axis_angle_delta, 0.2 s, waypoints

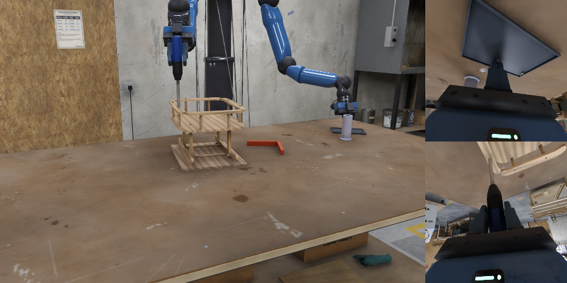R 792 -382 349, 60 -14 -78, 22 97 0, 36. L 554 439 20, 42 -5 -91, 12 99 0, 2. Base. Camera 1982 -561 406, -94 23 -26, 24 97 0

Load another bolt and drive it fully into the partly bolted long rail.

right position: 0.0 0.1 0.0; rotation: -0.93 -0.35 -0.12 0.1; gripper: 0.0
left position: 0.0 0.0 -0.1; rotation: 0.36 -0.91 0.23 0.1; gripper: 0.0
base: 0.0 0.0 0.0
